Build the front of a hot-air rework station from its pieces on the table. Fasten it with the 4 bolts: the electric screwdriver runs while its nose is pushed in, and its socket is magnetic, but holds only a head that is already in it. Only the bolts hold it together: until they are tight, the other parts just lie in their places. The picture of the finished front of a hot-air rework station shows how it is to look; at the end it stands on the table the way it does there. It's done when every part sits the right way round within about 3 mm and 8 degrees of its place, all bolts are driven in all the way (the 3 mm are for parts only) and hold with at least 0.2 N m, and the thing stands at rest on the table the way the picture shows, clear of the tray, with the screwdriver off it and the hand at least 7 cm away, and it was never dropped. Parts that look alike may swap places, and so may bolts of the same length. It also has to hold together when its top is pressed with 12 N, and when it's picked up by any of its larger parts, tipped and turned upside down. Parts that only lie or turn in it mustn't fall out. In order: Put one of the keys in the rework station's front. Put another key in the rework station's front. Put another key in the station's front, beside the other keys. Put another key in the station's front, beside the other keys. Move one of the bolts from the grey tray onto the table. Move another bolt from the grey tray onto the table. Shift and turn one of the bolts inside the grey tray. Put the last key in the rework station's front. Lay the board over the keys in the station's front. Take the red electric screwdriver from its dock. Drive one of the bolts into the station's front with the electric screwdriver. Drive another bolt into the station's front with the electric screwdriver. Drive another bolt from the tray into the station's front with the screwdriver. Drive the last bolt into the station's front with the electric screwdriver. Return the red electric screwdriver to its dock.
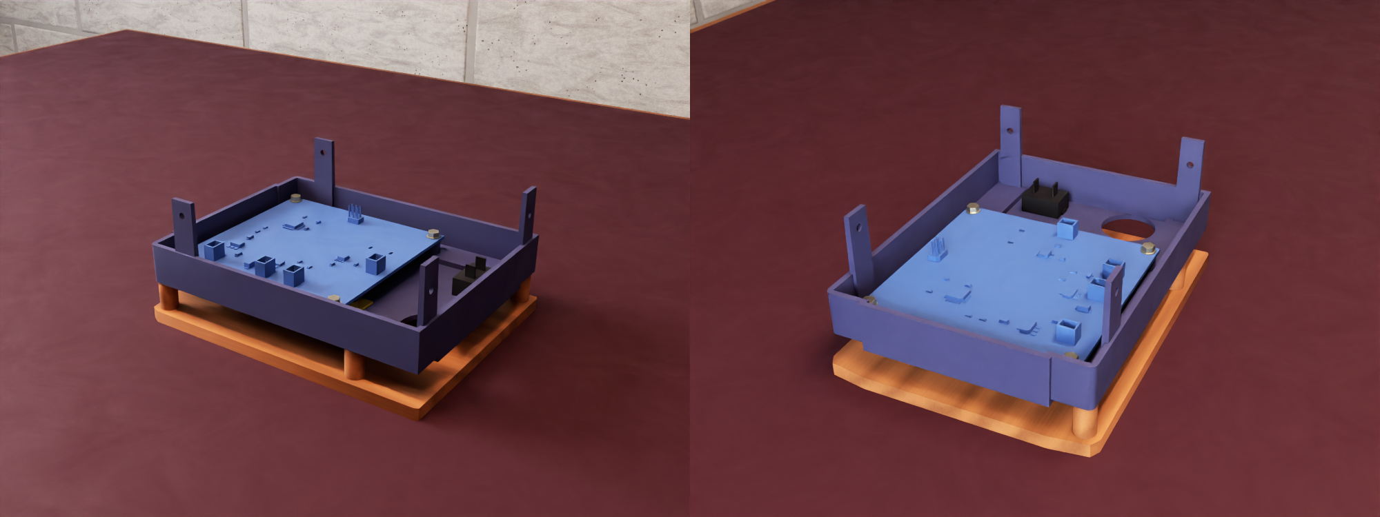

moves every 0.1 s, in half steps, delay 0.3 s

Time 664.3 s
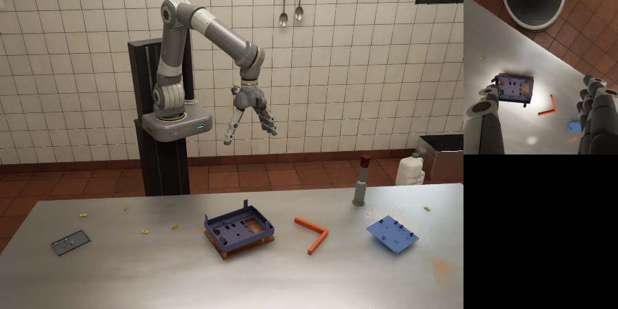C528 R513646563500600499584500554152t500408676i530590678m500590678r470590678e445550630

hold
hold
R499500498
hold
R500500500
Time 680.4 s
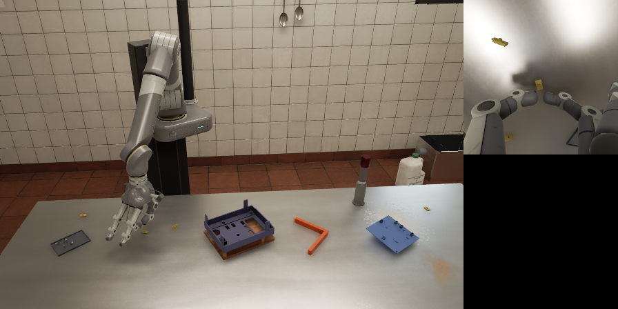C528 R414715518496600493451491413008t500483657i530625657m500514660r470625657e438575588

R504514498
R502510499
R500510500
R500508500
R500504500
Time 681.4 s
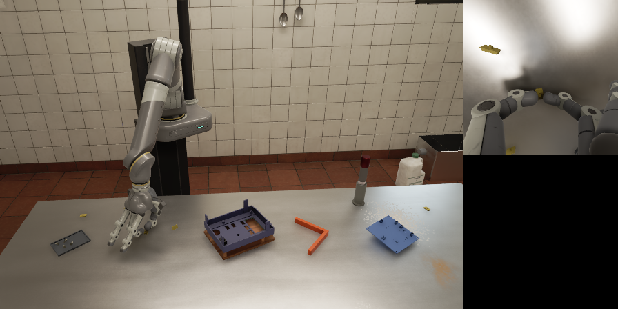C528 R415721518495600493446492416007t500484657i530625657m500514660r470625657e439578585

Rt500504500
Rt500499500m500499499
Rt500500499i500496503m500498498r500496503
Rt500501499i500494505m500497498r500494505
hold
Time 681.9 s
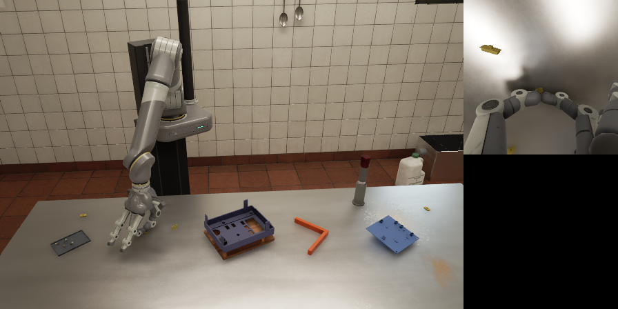C528 R415721518495600493446491416000t500488658i530625657m500509661r470625657e439578585

Ri500496503r500496503
Ri500496503r500496503
hold
hold
Ri500499501r500499501
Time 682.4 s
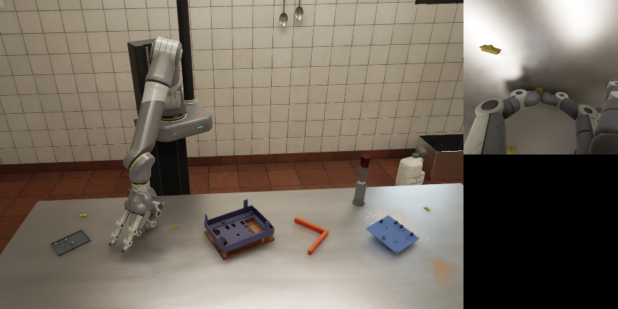C528 R415721518495600493446492416000t500488658i530617663m500509660r470617663e439578585

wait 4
R500498500
R500496500
R500490500
R501484502500502500500
R512476501500504500500
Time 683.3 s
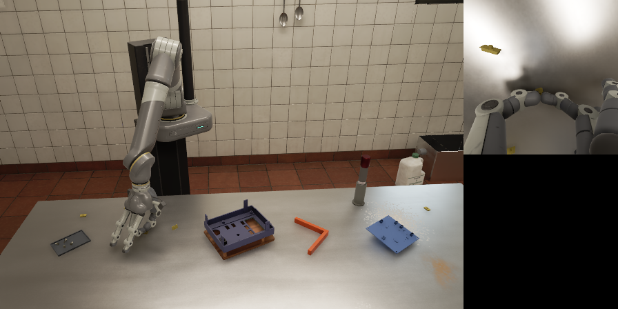C528 R415721517495600493446491416000t500488658i530616664m500509660r470616664e439578585

R526470499498508501500
R547464498499514503500
R567462498500520504500
R582458496500524504500
R586456496500526504500
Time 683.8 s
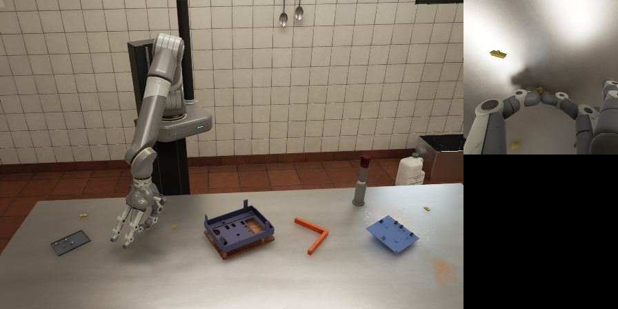C528 R419714517495600492442490419000t500488658i530616664m500509660r470616664e444575590

R586454496501528506500
R587456497501526506500
R587458497500526504500
R584458496500526504500
R585458498500526504500
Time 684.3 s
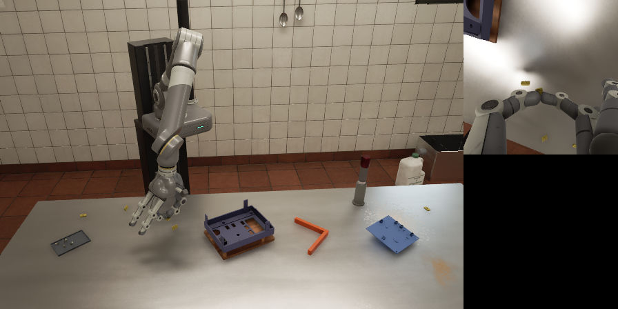C528 R442702516489599494424487436000t500488658i530616664m500509660r470616664e463574599

R586462500500526504500
R588478499500528504500
R591500498500528504500
R589522497500526504500
R582536496500524504500
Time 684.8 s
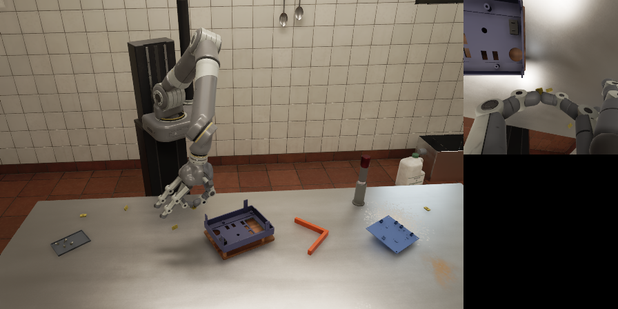C528 R466691516483599496411483458000t500488658i530616664m500509660r470616664e476578606

R565542497502520504500
R547542498501514502500
R524536500500508500500
R506528499
R499516498
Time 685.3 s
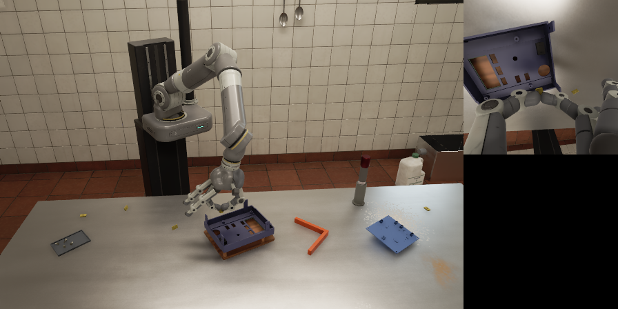C528 R488699515478598502404479479000t500488658i530616664m500509660r470616664e488592603

hold
hold
hold
hold
hold
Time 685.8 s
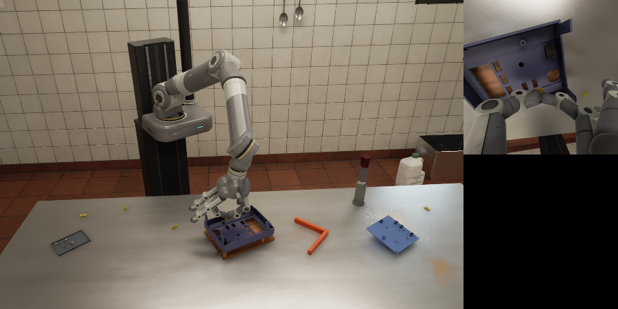C528 R489704515479598502404479482000t500488658i530616664m500509660r470616664e489595602

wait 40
R500502500
R501514502500498500500
R501530502502494499500
R501536502504492498500
R501530502504494498500
R501518502
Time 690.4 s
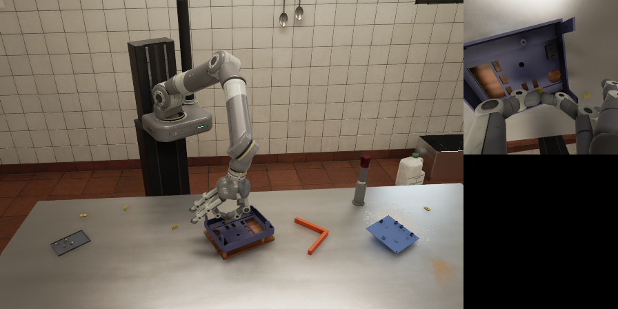C528 R490707516479598502404480479000t500488658i530616664m500509660r470616664e489596601

hold
hold
hold
hold
hold
hold
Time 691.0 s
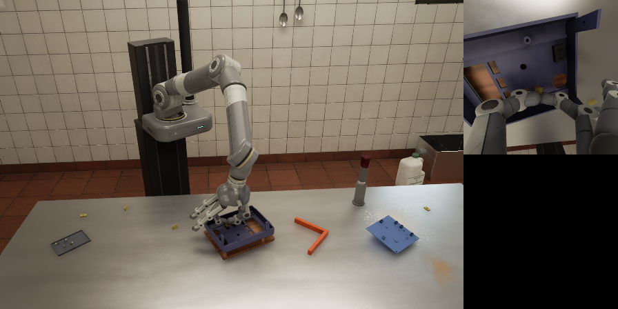C528 R490711516479598503405481476000t500488658i530616664m500509660r470616664e489598600

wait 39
R502502499499500503500
R502504499
R503506501
R500506500
R500508500
R500508500
R500506500
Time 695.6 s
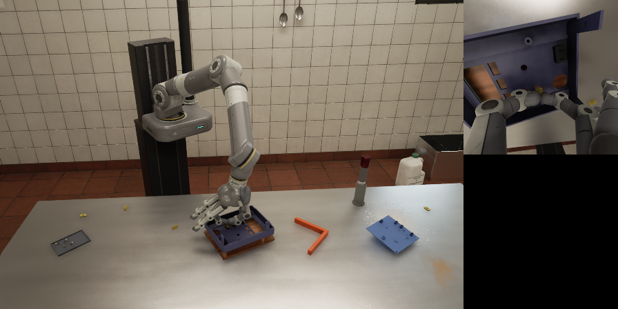C528 R490712516478598503405480476000t500488658i530616664m500509660r470616664e490599600

R500504500
R502502499
R504500500
R504500500
R504500500
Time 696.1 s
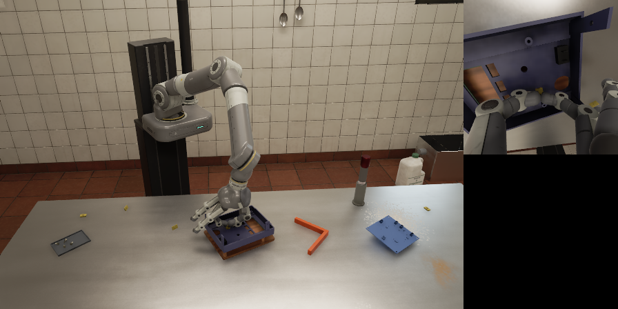C528 R490714516478598503405479476000t500488658i530616664m500509660r470616664e490600599

R504500498
R504502498499498498500
hold
R503502501497500495500
R501504502497500493500
